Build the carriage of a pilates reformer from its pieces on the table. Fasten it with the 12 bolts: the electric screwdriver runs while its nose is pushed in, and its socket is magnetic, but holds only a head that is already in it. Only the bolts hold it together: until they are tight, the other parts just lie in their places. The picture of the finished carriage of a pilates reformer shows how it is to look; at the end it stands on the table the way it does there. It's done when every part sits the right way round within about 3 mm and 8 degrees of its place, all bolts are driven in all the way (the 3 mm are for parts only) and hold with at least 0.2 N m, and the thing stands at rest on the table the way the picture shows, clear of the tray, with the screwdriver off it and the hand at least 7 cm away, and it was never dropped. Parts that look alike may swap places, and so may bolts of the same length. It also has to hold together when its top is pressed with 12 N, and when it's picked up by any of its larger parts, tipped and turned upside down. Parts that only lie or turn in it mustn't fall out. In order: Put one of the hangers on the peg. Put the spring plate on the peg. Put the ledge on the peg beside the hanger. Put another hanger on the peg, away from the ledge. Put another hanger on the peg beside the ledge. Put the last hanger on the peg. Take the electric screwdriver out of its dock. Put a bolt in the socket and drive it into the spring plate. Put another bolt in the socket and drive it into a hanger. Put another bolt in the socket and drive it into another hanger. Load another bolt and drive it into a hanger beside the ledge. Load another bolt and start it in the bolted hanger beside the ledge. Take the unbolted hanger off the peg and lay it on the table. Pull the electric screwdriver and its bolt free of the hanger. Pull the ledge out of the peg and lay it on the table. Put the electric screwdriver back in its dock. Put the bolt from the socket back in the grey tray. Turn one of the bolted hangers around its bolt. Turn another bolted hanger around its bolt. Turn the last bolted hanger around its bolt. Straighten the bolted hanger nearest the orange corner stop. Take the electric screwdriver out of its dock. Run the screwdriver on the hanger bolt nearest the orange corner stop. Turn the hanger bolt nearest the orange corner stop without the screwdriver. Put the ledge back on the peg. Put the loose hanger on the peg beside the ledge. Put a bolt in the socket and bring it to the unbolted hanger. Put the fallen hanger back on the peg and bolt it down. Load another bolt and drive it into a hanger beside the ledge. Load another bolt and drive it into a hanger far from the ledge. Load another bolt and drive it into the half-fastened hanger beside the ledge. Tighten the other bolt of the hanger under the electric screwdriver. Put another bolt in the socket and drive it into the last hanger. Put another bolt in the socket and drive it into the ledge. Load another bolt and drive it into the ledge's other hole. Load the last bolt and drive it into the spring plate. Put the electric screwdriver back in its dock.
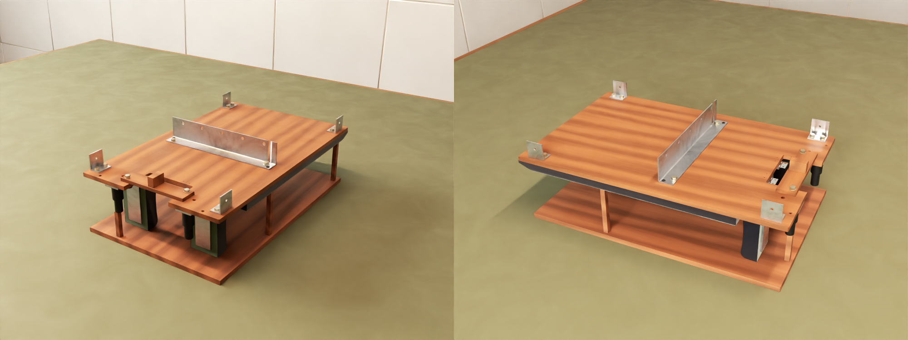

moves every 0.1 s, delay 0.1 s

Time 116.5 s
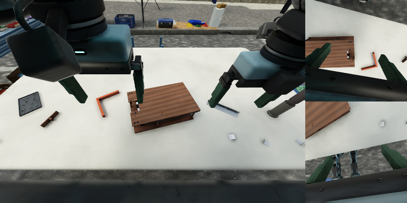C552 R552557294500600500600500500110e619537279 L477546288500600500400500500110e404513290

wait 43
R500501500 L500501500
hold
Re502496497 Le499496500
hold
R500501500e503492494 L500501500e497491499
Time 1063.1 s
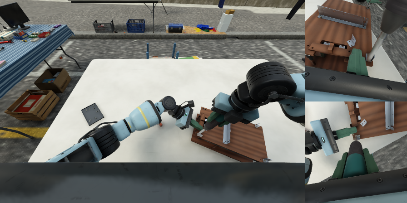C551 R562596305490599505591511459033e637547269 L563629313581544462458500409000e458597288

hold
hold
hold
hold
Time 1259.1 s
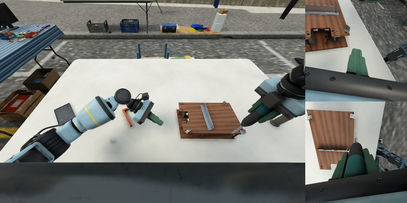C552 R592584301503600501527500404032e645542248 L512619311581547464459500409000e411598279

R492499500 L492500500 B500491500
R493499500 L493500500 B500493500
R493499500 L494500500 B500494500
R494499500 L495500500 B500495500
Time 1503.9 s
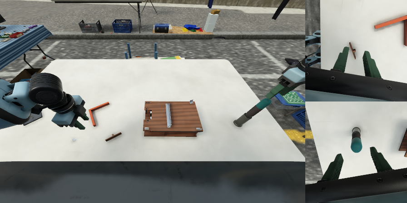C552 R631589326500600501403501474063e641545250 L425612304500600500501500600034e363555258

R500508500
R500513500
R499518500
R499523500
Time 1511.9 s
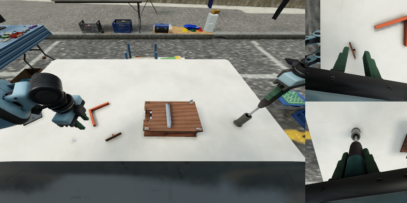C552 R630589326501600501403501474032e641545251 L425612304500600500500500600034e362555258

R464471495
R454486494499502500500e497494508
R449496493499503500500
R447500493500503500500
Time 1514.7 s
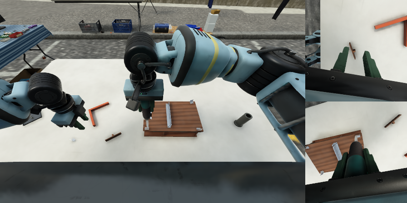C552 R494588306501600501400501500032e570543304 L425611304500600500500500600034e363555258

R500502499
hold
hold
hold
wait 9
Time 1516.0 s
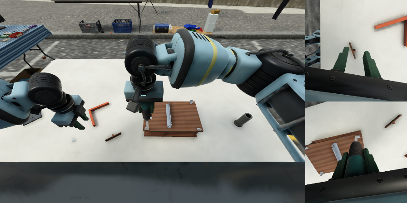C552 R494588306501600501400501500032e570544304 L425611304500600500500500600034e362555258

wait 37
R502500501
R504501501500500502500
R506502502500500504500
R508502503501500505500
R510503504501500507500
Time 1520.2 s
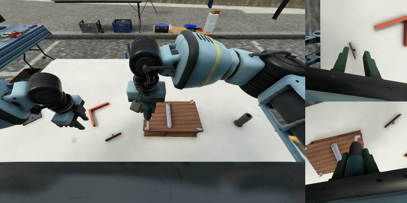C552 R496589307496600502400496500032e575545304 L425611304500600500500500600034e363555258

R510504504500500509500
R510504504500500507500
R508503503500500505500
R505501502500500503500
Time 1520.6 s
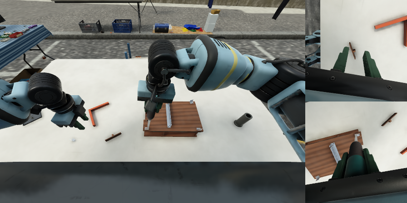C552 R500591309486599502401486500032e584549302 L425611304500600500500500600034e362555258

R503500501
hold
hold
hold
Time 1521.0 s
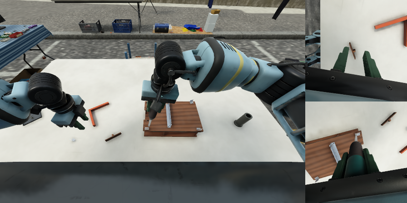C552 R501592309484599502401484500032e585550301 L425611304500600500500500600034e362555258

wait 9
R500500500
R499502500
R498503500
R498504500
R499504500
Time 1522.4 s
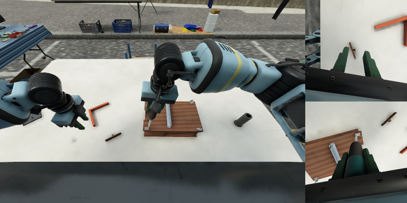C552 R500593309484599502401484500032e585551301 L425611304500600500500500600034e362555258

R500504499
R500503499
R499503499
R499503499
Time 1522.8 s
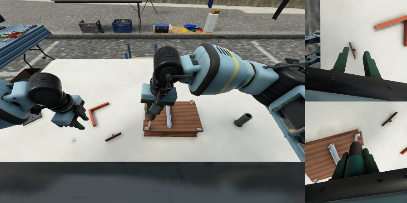C552 R500595309484599502401484500032e585552301 L425611304500600500500500600034e362555258

R499503499
R500503499
R499502499
R499501500
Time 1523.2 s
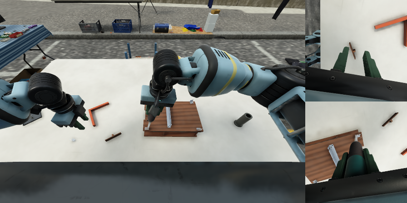C552 R500597308484599502401484500032e585553301 L425611304500600500500500600034e362555258

R499501500
R500501500
hold
R500499500
hold
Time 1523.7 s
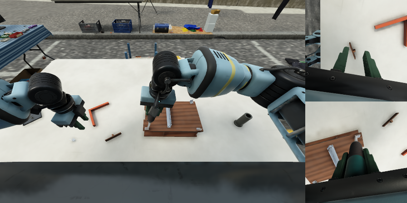C552 R499597309484599502401484500032e584553301 L425611304500600500500500600034e362555258

hold
hold
hold
hold
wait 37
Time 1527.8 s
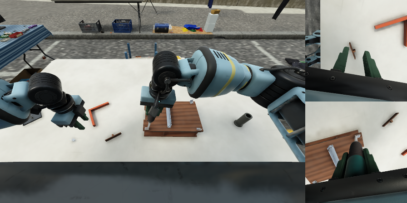C552 R499597309484599502401484500032e584553301 L425611304500600500500500600034e362555258

hold
hold
hold
hold
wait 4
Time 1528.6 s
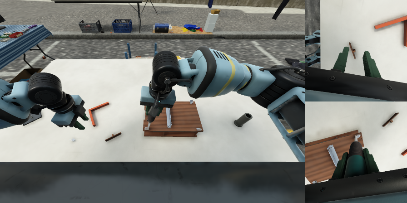C552 R499597309484599502401484500032e584553301 L425611304500600500500500600034e362555258

hold
R499502500
R499505500
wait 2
R500501500
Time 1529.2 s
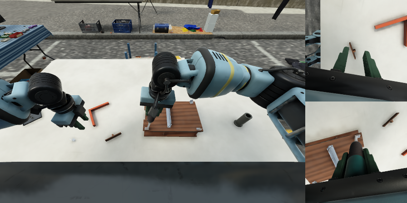C552 R499598309484599502401484500033e584553301 L425611304500600500500500600034e362555258

R500499500
hold
hold
hold
hold
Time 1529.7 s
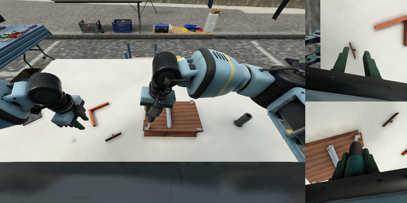C552 R499598309484599502401484500033e584553301 L425611304500600500500500600034e362555258

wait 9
R499501500
R499503500
hold
R499503500
hold
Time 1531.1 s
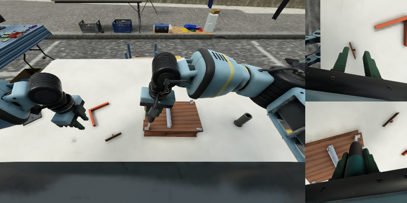C552 R499598309485599502401485500033e584554301 L425611304500600500500500600034e362555258

hold
R500501500
R500499500
R500498500
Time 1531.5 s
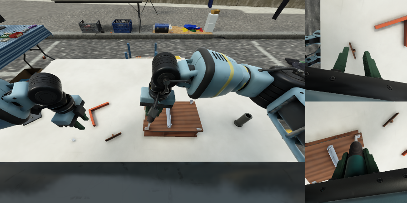C552 R499598309484599502401484500033e584553301 L425611304500600500500500600034e362555258

hold
R500500500
hold
hold
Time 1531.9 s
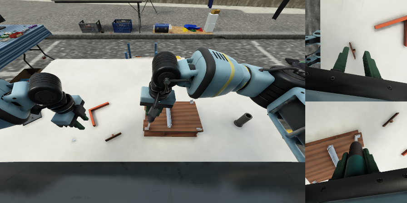C552 R499598309484599502401484500033e584553301 L425611304500600500500500600034e362555258

hold
hold
hold
hold
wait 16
